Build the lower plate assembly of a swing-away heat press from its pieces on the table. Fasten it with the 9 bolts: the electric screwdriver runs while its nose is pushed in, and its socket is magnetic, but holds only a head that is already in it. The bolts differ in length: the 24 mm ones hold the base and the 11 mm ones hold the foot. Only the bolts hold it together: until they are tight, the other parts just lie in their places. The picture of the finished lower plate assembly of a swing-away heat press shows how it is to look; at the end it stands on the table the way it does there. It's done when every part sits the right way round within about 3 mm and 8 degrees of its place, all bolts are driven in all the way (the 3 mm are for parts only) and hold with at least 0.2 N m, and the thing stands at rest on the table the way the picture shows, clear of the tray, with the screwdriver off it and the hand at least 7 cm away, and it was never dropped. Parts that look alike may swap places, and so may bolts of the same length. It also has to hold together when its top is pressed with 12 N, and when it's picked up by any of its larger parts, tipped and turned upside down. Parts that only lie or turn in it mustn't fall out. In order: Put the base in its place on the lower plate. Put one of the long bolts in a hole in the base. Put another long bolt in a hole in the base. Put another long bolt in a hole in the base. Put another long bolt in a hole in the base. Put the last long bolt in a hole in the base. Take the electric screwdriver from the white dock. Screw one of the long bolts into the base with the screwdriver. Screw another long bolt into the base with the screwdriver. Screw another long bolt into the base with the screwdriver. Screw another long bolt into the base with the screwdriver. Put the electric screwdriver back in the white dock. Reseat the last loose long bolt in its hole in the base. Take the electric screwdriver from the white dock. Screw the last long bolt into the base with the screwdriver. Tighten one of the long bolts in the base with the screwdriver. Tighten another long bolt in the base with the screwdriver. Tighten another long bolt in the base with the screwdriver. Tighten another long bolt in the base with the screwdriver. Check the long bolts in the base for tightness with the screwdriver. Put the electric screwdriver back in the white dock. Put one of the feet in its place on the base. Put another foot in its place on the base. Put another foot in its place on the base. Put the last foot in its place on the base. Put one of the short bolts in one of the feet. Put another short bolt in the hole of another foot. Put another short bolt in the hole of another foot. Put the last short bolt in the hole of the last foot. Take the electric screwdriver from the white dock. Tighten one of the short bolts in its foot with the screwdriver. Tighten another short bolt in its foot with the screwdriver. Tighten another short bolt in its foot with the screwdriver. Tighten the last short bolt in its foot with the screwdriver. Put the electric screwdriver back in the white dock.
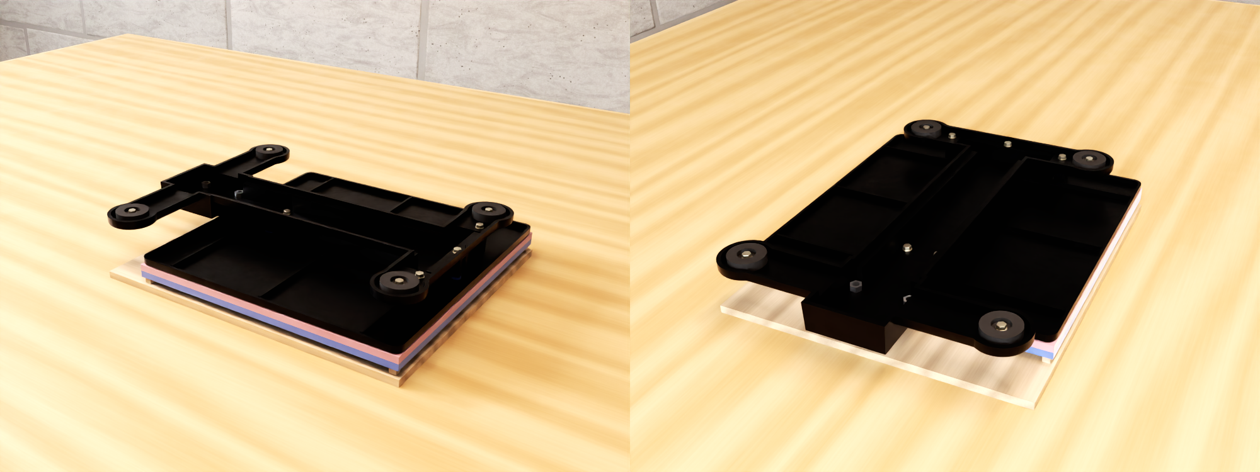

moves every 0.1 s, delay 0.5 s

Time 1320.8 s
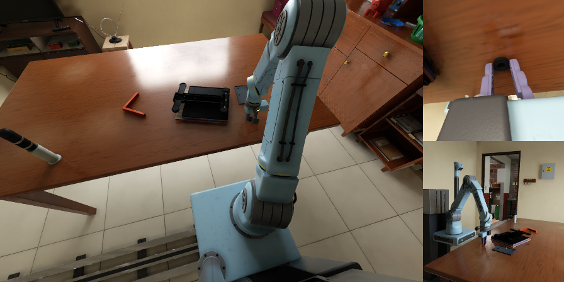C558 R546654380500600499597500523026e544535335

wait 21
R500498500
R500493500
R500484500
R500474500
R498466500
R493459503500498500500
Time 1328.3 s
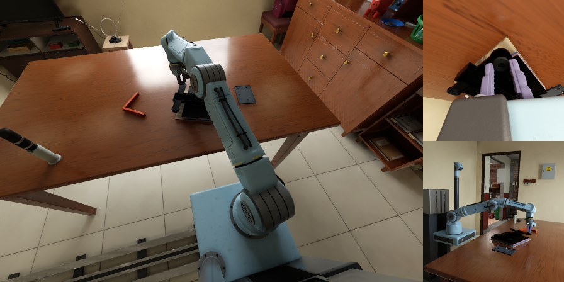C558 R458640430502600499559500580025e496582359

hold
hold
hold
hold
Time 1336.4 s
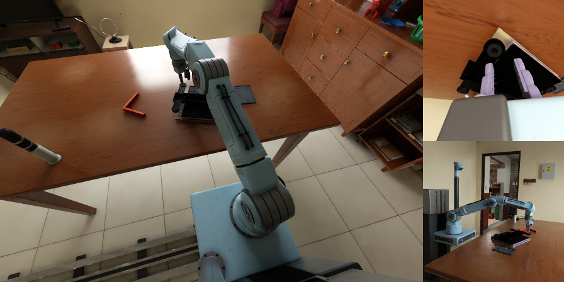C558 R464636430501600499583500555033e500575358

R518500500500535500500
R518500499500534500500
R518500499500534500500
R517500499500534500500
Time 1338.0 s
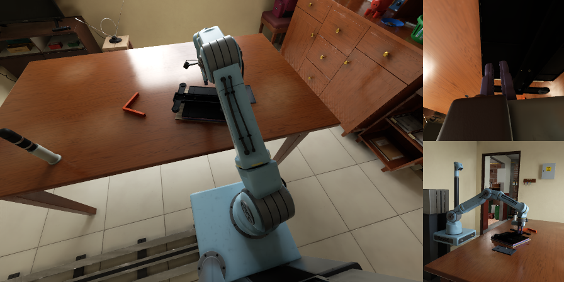C558 R495636428499600500499500400011e505560352

R519500500501535501500
R522501500504533503500
R525500501508533504500
R527500502512532505500
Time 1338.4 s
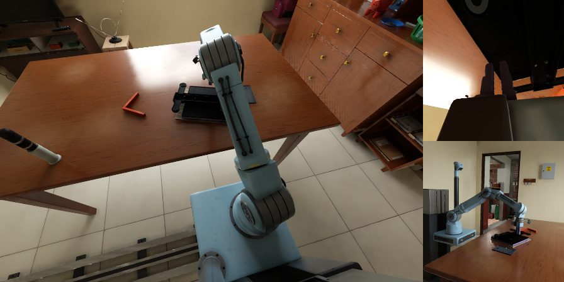C558 R501636428499600500456500410011e505559351

R528499503515530506500e500484487
R532499503519527507500
R533498504522524507500
R530498503522519505500
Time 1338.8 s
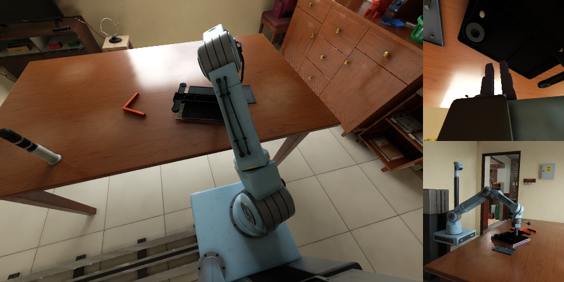C558 R511636428496600507417501444011e505556349

R525498503519514503500
R522498502518511502500
R518499502514509501500
R512499501509505501500
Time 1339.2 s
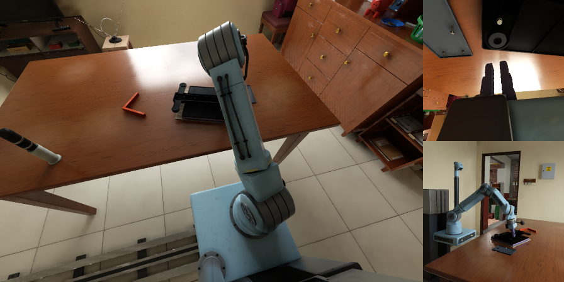C558 R525636430496592539401501487011e507549343

R504500502505502500500
R505499501504502499500
R503501499502502499500
R506506498501502499500
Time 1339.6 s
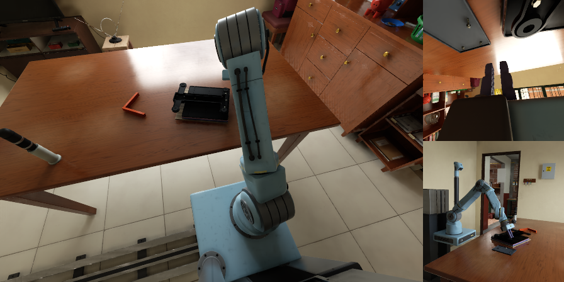C558 R534635431501580560400499503011e518542340

R503510498501501500500e544503505
R506504500502502500500e552504503
R504493502505502500500e549503499
R503489502506502500500e538502497
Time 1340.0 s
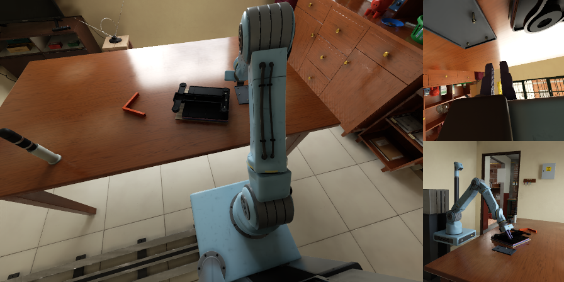C558 R536635431504577563400500506011e528540340

R504493501505502500500
R503498501503502500500
R503500501503502500500
R504499501504502500500e512504500
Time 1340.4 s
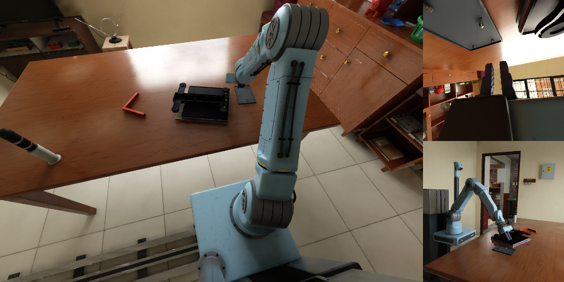C558 R538637431506575566400501509011e548541341

R504500500503502500500
R505500500503502500500
R504499500503502499500e510503501
R505499501504502499500
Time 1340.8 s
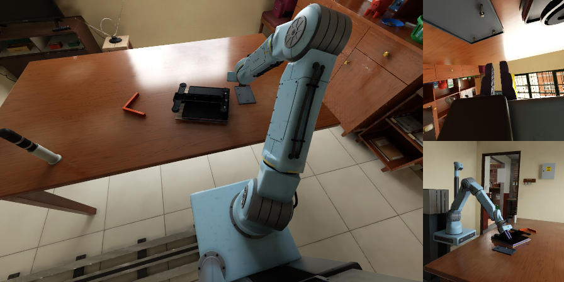C558 R540635431509571570401500512011e554541340

R512504501509505498500
R521510501515510497500
R522516501516510497500
R512522501511506498500
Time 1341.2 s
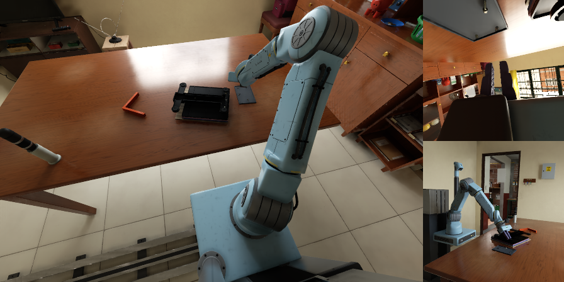C558 R541634431511568573401500515011e559543340

R504525501
R501521500
R501513500
R500507500
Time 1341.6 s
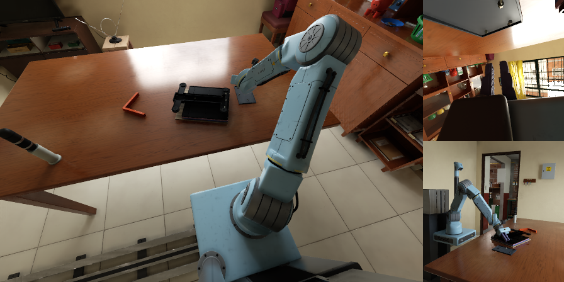C558 R549638432522553582404500526011e566549344

hold
hold
hold
hold
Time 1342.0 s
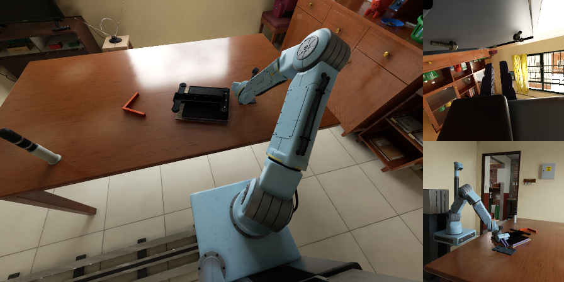C558 R550647432524550583404500528011e569557349

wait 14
R500501501
R502504506
R503506511
R503508514
R503508515
R503507512
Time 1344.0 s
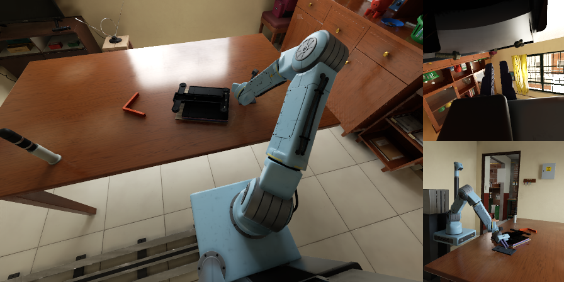C558 R550647432524550583404500528011e569557350

R503505509
R502504507
R502504505
R501503502
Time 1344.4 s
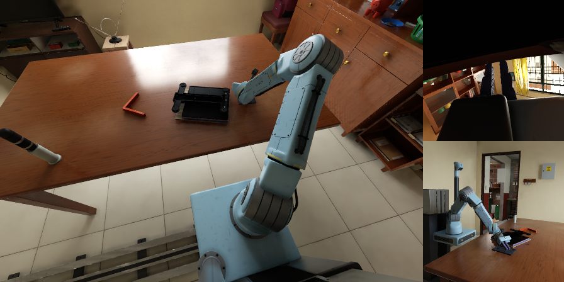C558 R551651438524550583404500528011e569562353

R500502501
R500502500
hold
hold
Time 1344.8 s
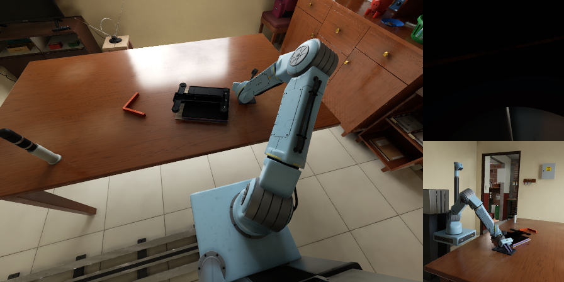C558 R552653441524550583404500528011e569565354

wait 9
R500502500499499500495
R500502500499499500495
R500502500500500500490
hold
hold
hold
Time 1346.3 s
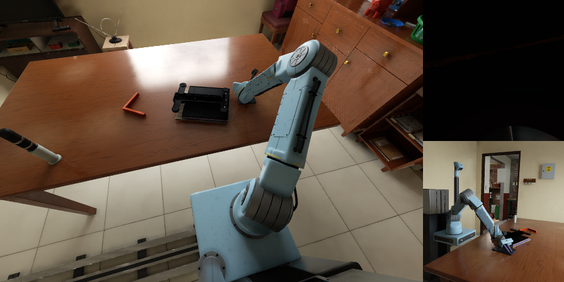C557 R552653441524550583404500528010e569565355

hold
hold
hold
hold
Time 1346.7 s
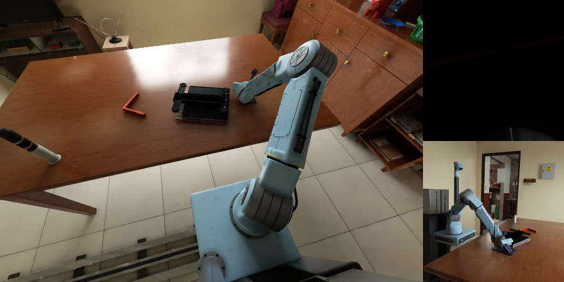C557 R552653442524549584404500527006e569565355

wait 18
R501497500
R501491499499500500500
R497483496498497501500
R492479490495494501500
R483481479490487502500
R474488468484479502500
R471491462481475501500
R470491460480474500500
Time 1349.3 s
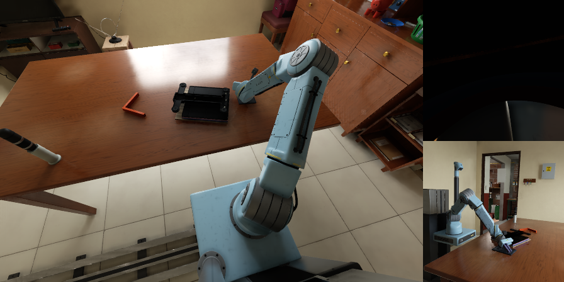C558 R552649441522551583403500526006e569561352

R471491460481475498500
R473492461482476496500
R473491461482475495500
R473489460482475493500e446478482
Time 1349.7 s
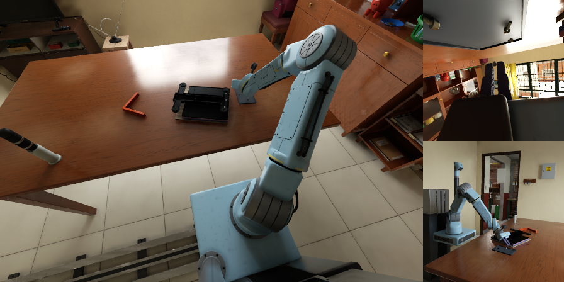C558 R542643429500567574400501499006e567548342

R474489459483475491500
R475491458483475489500
R476491461485476488500
R479492465487478488500
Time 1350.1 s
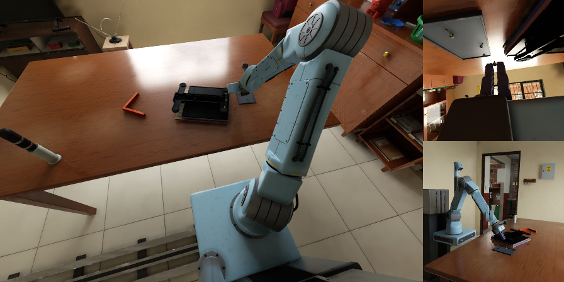C558 R530639411480584550407500462006e550534333

R485494474490484490500
R491496484494489493500
R495498492497494496500
R498499497
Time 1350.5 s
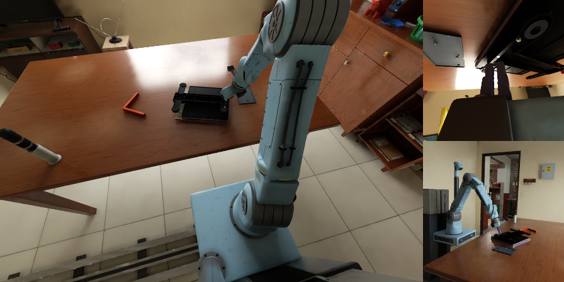C558 R519634394480596521427500431006e534528325

R499500499499499500500
R500500500
hold
hold
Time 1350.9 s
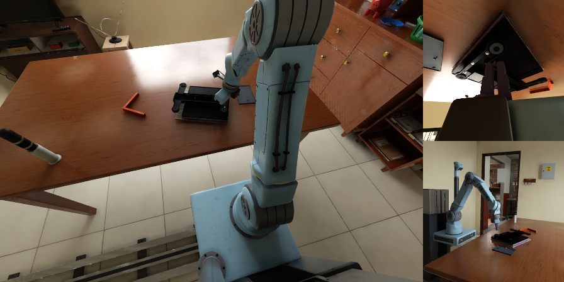C558 R515632386488599509440500420006e528527322

hold
hold
hold
hold
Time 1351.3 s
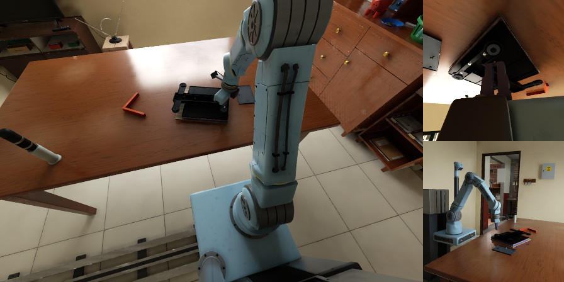C558 R514632386488599508441499419006e528527322

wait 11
R500501500499500498500
R500504500496500493500
R499507501491500487500
R499509501487500481500
R499511501485500478500
R499513501487501480500
R500512501491501486500
R500509500496500493500
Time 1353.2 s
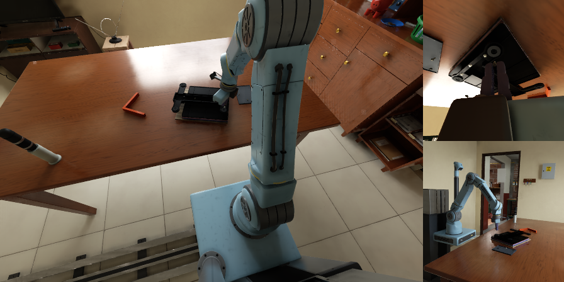C558 R514634386501600499441499419006e523529325

R500506500
R500503500
R500502500
hold
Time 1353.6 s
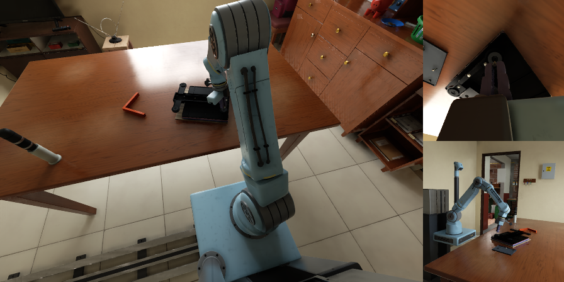C558 R514639386525595482441501420006e510538333

hold
hold
hold
hold
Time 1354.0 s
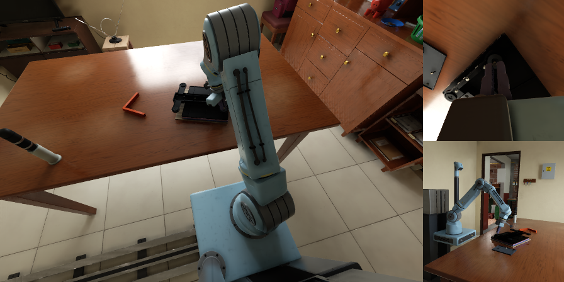C558 R514641386526595482441501419006e509539334

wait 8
R500501500
R500503500
R500503500
hold
hold
hold
hold
hold
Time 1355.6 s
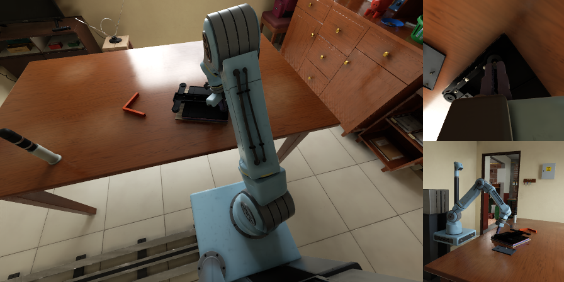C558 R514641386526595482441501419006e509539334

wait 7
R500500500500500500514
hold
R500500500500500500504
hold
hold
hold
hold
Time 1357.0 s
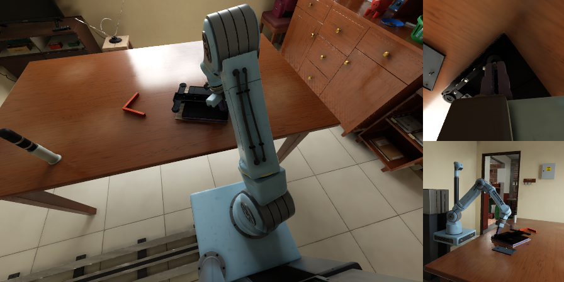C558 R514641386526595482441501419021e509539334

hold
hold
hold
hold
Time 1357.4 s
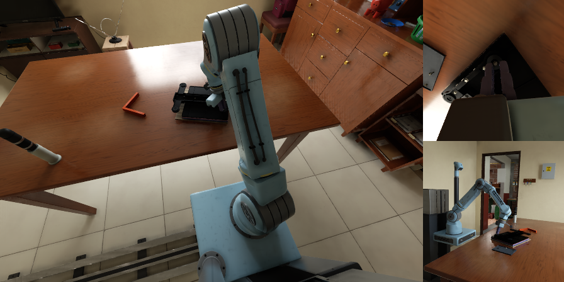C558 R514641386526595482441501419011e509539334

hold
hold
hold
hold
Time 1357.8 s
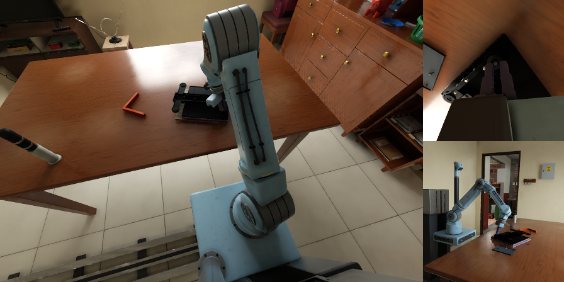C558 R514641386526595482441501419011e509539334

hold
hold
hold
hold
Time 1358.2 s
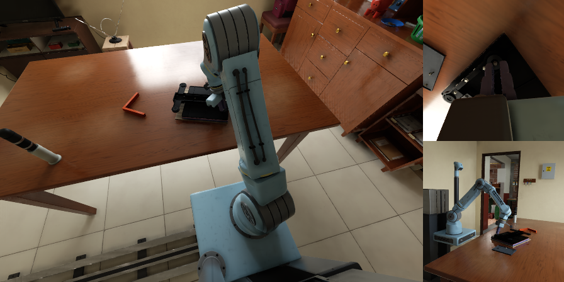C558 R514641386526595482441501419011e509539334

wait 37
R500499500
R500495501
R501489502500499500500e506498495
R504483504500493501500
R508483506501486502500
R513490510501477503500
R516499514501470503500
R517503515501467504500
R517503515501466505500
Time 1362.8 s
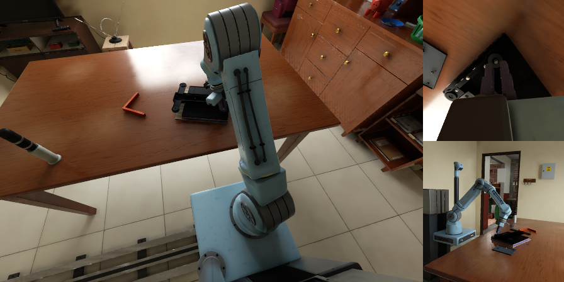C558 R515636387526595483444501417011e511537332

R517503514500467505500
R516504514500468504500
R516504514499467504500
R516504514498467504500
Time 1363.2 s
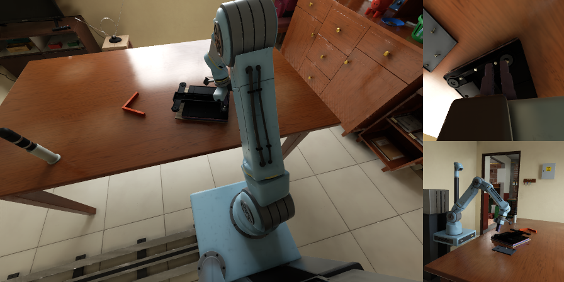C558 R521634392526597496482500402011e517534331

R516503514498467504500
R515503513498467504500
R516503513497467504500e533506508
R517504513497466503500
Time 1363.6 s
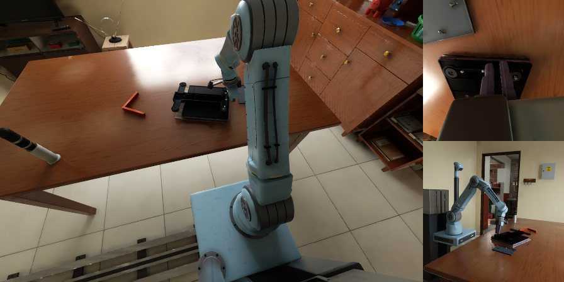C558 R528635398520598506525500403011e527534333

R517503513497467502500
R515503512496467502500
R516504513496466502500
R517503512496467501500
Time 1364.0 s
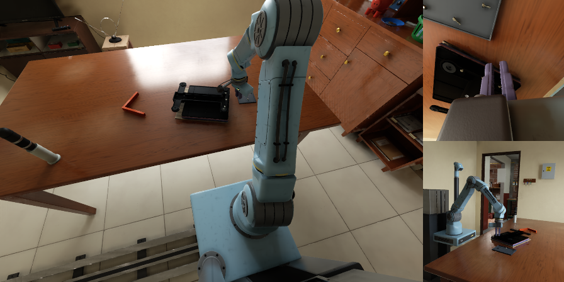C558 R535637404510599509569500427011e540536336

R517502512496467500500
R515504511496470500500
R510508507497481500500
R504509503499491500500
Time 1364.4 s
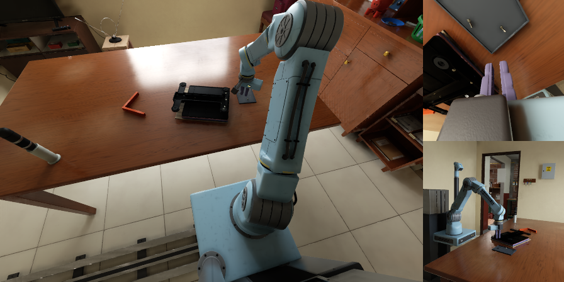C558 R542638409502600507595500469011e552541340

R501506501500496500500
hold
R500501500
hold
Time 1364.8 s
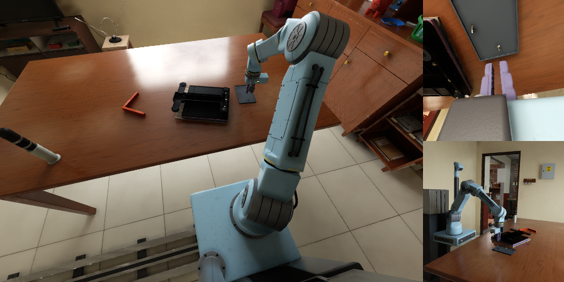C558 R549640414499600501599500514011e559547345

hold
hold
hold
hold
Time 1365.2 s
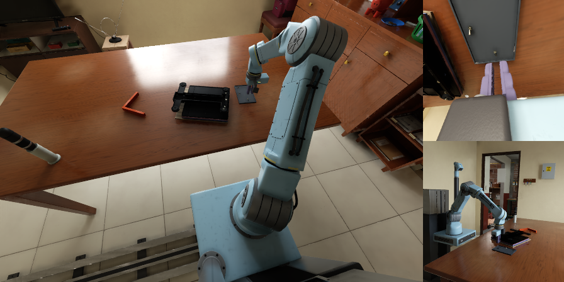C558 R549642415499600500598500519011e559548345

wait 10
R500501500e503502500
R500506500
R500511500500499500500
R499517500500498499500
R499519500500498499500
R499518500499498500500
R500513500
R500507501
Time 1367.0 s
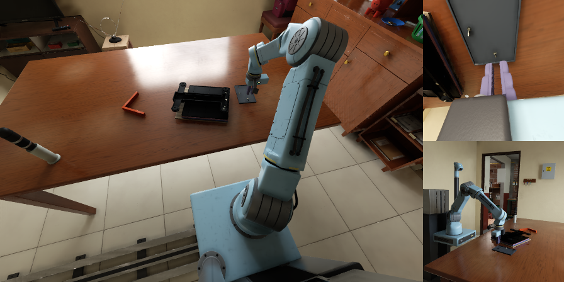C558 R549645415500600500598500520011e560550346

R500503500
R500502500
hold
hold
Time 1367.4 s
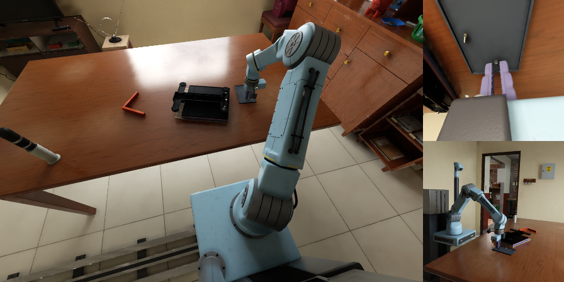C558 R549652415500600499598500522011e560553349

hold
hold
hold
hold
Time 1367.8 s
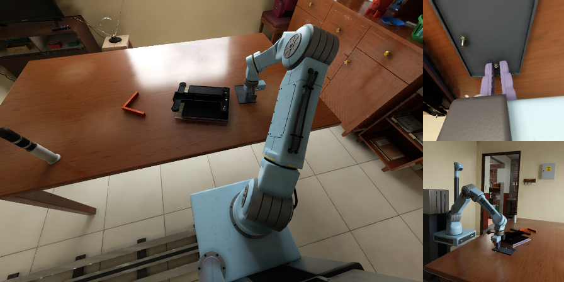C558 R549653415500600499598500522011e560554350

hold
hold
hold
hold
hold
hold
hold
R500501500
R500502500
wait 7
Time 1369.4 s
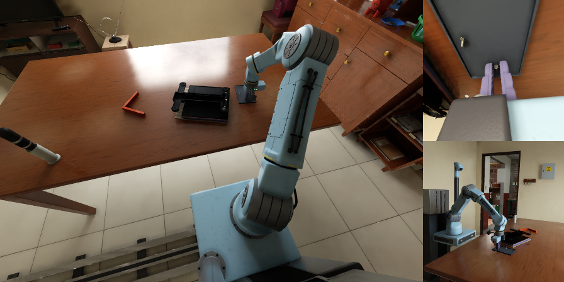C558 R549653415500600499598500522011e560554350

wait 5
R500500500501500500496
hold
hold
hold
R500500500499500500497
hold
hold
hold
hold
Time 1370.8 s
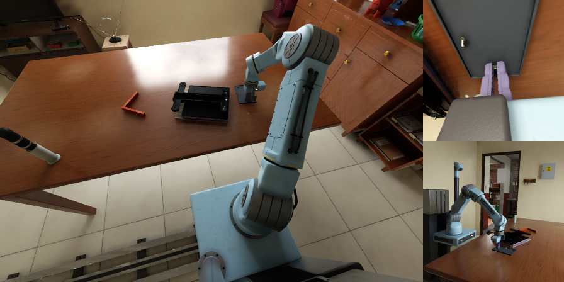C558 R549653415500600500598500522006e560554350

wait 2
R500497500500501500500
R500493500500503500500
R500493501501512500500
R501497502500523500500
R501500502500528500500
